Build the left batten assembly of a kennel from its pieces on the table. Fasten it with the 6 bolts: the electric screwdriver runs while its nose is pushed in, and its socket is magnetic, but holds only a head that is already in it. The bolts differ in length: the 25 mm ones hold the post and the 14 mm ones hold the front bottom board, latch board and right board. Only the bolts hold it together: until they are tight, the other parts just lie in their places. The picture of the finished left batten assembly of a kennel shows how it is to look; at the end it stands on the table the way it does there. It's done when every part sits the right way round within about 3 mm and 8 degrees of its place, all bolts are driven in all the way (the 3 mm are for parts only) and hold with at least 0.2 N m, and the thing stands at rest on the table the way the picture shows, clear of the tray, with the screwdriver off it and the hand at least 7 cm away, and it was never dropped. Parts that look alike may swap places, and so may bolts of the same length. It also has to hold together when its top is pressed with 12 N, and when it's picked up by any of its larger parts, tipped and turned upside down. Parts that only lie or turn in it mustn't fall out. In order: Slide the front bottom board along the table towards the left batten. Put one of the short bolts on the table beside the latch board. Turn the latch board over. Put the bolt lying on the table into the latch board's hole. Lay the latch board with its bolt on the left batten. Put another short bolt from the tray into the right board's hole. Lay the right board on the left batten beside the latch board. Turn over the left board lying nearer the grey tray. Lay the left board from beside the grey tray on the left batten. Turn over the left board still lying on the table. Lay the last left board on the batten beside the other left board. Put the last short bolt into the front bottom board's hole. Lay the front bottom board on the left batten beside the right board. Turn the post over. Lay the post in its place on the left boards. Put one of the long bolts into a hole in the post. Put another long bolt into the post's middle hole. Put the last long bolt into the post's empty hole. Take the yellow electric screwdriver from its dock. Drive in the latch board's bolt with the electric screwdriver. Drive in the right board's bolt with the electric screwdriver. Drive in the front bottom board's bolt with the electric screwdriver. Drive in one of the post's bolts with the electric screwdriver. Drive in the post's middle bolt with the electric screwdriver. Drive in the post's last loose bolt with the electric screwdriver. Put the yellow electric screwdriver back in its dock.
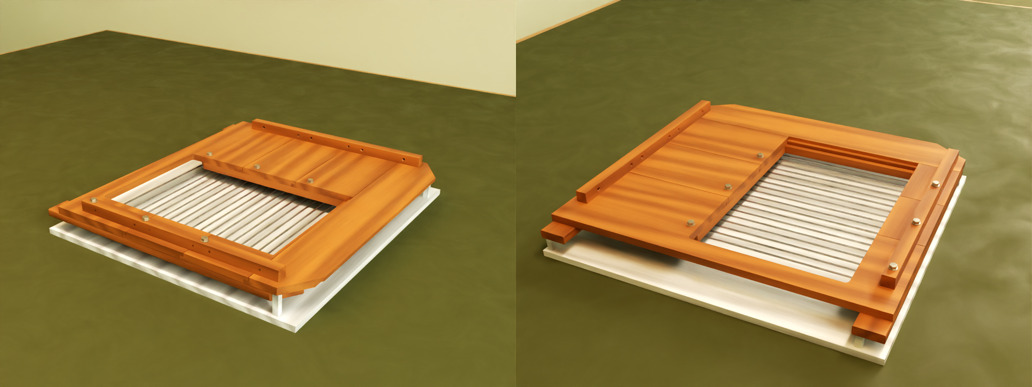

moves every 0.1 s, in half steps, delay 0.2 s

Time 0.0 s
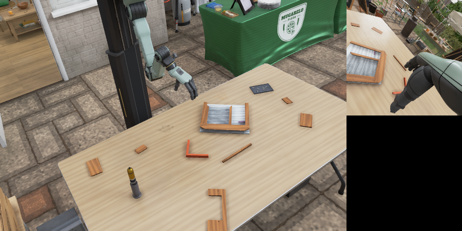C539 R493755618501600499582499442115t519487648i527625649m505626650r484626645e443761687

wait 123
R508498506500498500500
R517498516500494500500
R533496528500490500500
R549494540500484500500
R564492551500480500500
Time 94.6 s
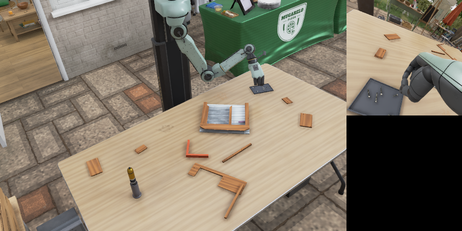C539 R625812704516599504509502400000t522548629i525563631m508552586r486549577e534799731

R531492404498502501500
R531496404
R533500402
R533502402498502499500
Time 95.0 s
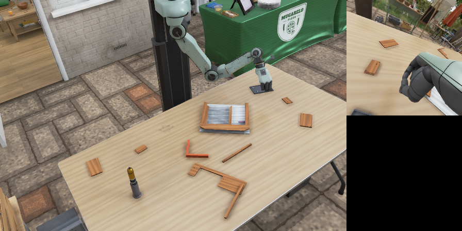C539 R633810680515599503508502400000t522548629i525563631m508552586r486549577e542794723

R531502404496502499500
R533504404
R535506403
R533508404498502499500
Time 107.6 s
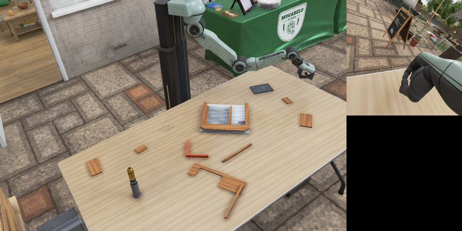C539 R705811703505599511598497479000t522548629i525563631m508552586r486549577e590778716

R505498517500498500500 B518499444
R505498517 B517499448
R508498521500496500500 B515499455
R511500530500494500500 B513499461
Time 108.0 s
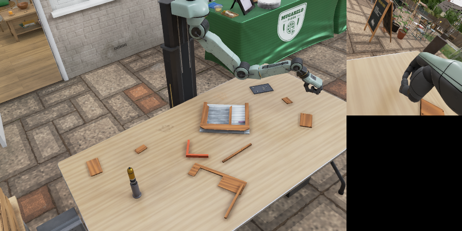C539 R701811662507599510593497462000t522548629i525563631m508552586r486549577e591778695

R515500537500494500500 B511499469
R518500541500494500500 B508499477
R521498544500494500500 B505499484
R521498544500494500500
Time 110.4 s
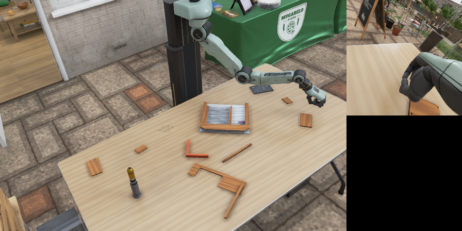C539 R702822646507599510591498458000t522548629i525563631m508552586r486549577e591779684

R498522501
R500510500
hold
hold
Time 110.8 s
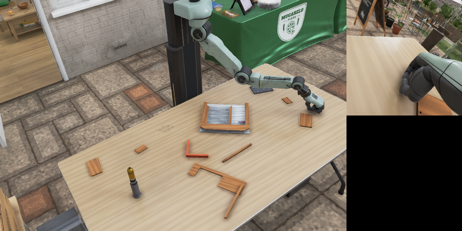C539 R701834645508599510590497457000t522548629i525563631m508552586r486549577e590779685

hold
hold
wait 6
Rt500499500i500501500
hold
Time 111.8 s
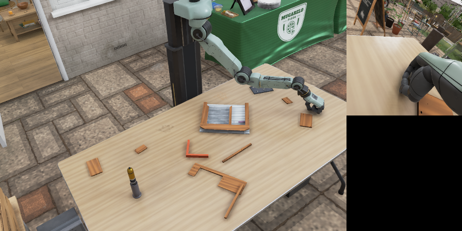C539 R701834645508599510590497457000t522548628i525563631m508552586r486549577e590780685

Rt500498500i500502500
Rt500497500
Rt500493501i499506501
Rt500492501i498509500m500500501r500500501
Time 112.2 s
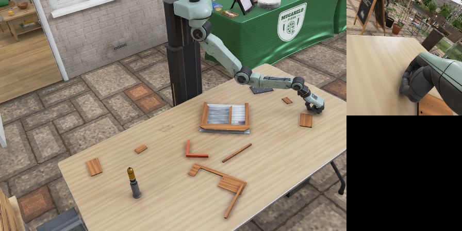C539 R701834645508599510590497457000t522548628i525564630m508552586r486549577e590780685

Rt500492501i498509500m500500502r500500502
Rt500494501i499507500m500500502
Rt500495501i500501500m500500502r500499502
Rt500499501i500501500
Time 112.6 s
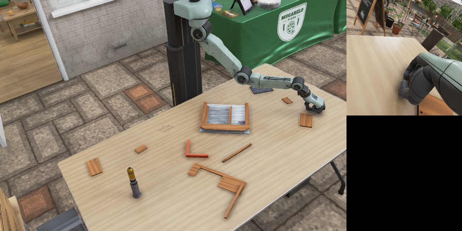C539 R701834645508599510590497457003t522540628i524573630m508552588r486549578e590780685

Rt501505499i501496499m499500500r500500499
Rt501511496i502491496m500500497r500500497
Rt501515493i502487493m500500496r500500496
Rt501512495i502489495m500500496r500500496
Rt499493504i499506505m500500503r500500503
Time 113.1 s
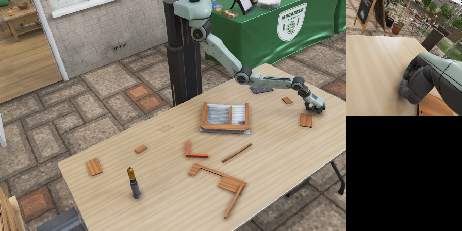C539 R701834645508599510590497457000t523543627i525570629m508552588r486548578e590780685

Rm500500503
hold
Ri499504502m500500502
hold
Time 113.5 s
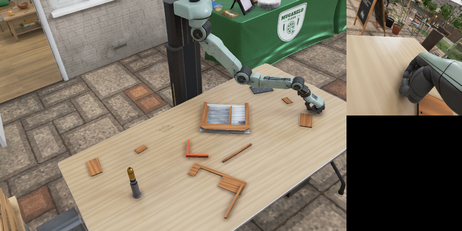C539 R701834645508599510590497457000t522544627i525568629m508552588r486548578e590780685

hold
R500500500t500499501
R500494500
R500486500i499500500
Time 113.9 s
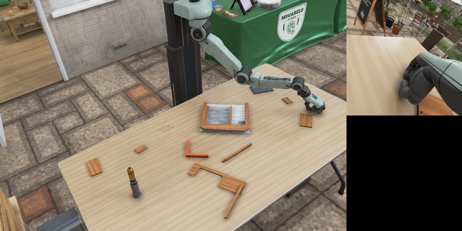C539 R701834645508599510590497457000t522542628i524571630m508552590r486548579e590780685

R500474500
R500466500
R500464500
R500466500t500501500
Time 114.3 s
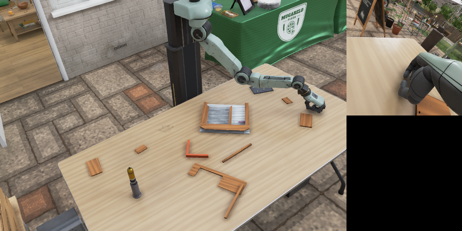C539 R701831645508599510590497457002t522541629i524572631m508552590r486548579e590780685

R500474500
R500482500
hold
hold
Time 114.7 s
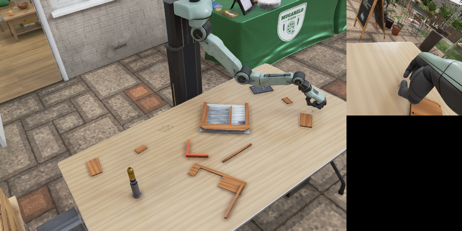C539 R701824645508599510590497457001t522542629i524572631m508552590r486548579e590779685

hold
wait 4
Rt500497504i500502503m500500503r500500501
Rt500485514i498519516m499505523r500499514
Rt501465520i500539520m497530549r499509541
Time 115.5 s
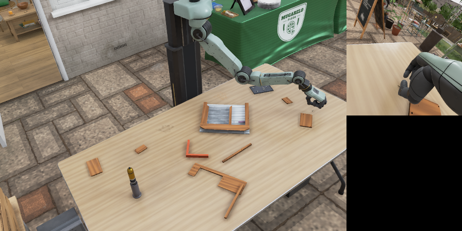C539 R701823645508599510590497457001t522542629i524572631m508552590r486548579e591779684

Rt498454514i502546512m497558552r497549562
Ri505529502m499565532r498567548
Rt497480498m500536510r499559520
Rt499492498i502504499m500519500r500527502
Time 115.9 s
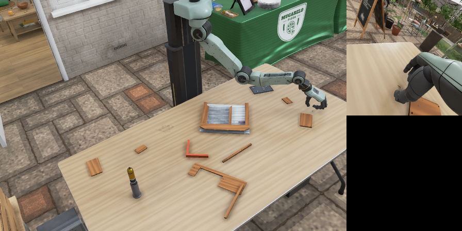C539 R701823645508599510590497457050t523516648i522603651m505568630r485551611e591779684

Rr500515498
Rr500510499
Rm500502500
hold
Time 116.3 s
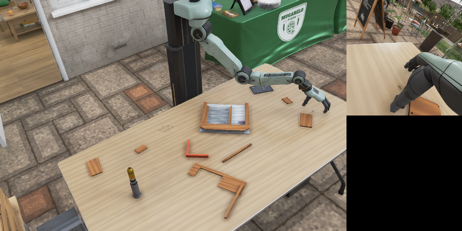C539 R701823645508599510590497457115t520487648i527624649m505624650r484619646e591779684

hold
R500498500
R500492500
R499484498
R497474497
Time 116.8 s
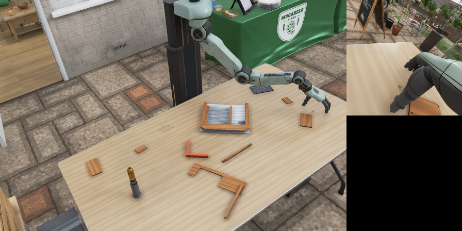C539 R701823645508599510590497457115t520487648i527625649m505626650r484627646e591779684

R494464493498500501500r500499500
R487458483498498501500
R479460470499498502500t500502501i500498501m500498500r500498500
R467466457497496503500t500505501i500495501m500494500r500495500
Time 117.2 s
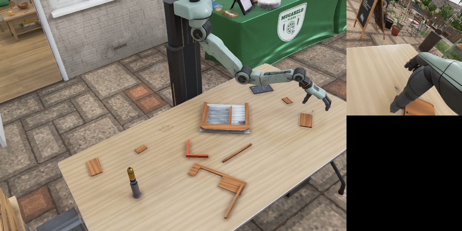C539 R700816644508599509590497457115t520487648i527625649m505626650r484626646e591779684

R458472445495494504500t500508501i500492501m500491500r500492500
R451482435495494504500t500510501i500491500m500490500r500490500
R449488429495494505500t500509500i500490499m500490500r500490500
R447494430493494506500i500490499m500490500r500489500
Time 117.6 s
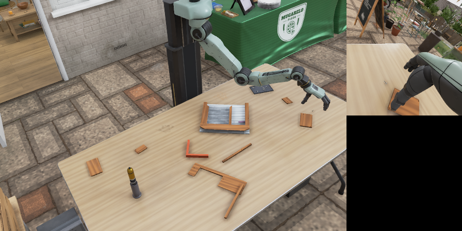C539 R694810635506600507592497460109t520491648i527619650m505620650r484621646e589778679

R448498433493494504500t500504498i500490500m500489500r500489500
R455504442495496504500t499504498i500490500m500489500r500489500
R464504452497498503500t499507500i500494500m500489500r500490500
R474504468497498503500t500509500i500495500m500495500r500495500
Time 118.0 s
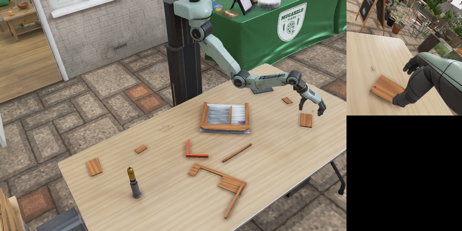C539 R681808618503600502594498465083t520502649i527604650m505604650r484605646e584778672

R484504480t500510500i500495500m500495500r500495500
R493502491t501500500i500499500m500499500
Rt500507500i500495500m500496500
Rt501517499i500489499m500494499
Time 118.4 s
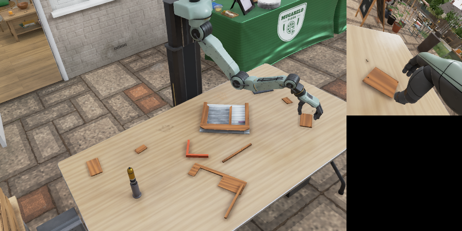C539 R676809612501600500594499466066t519511649i527597650m505597650r484597646e582778669

R500500500t501528496i500484498m500491498
Rt500499500i500503500m500502500
hold
hold
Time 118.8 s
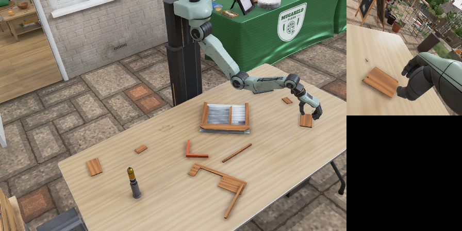C539 R676809611501600500594499466035t520532647i527584648m505588648r484595646e582778669

hold
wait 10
Rt500499500m500501500r500501500
R507508509499498498500t500496500i500504500m500504500r500504500
R517520518t500499500i500501500m500501500r500501500
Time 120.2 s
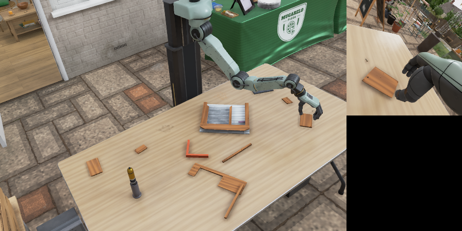C539 R676809611501600500594499466057t520518649i527594649m505594650r484595646e582778669

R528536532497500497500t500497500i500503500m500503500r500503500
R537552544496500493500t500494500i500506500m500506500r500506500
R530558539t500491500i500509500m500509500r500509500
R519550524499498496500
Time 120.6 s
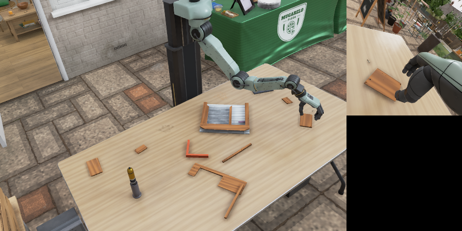C539 R680813615503600499594497466062t519516649i527597650m505597650r484597646e582780672

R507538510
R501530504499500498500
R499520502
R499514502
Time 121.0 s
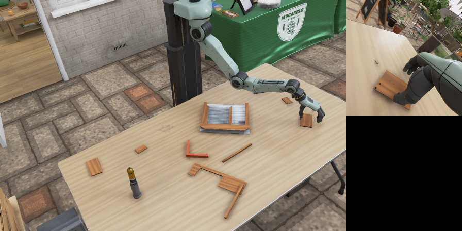C539 R684824621505600498594495467078t519507649i527605650m505605650r484606646e582782676

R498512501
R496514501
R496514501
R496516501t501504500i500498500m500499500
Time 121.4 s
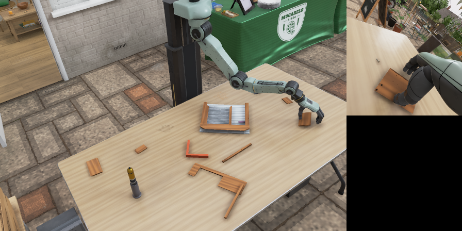C539 R684827621505600498594494467081t519506648i527605650m505606649r484606646e581783676

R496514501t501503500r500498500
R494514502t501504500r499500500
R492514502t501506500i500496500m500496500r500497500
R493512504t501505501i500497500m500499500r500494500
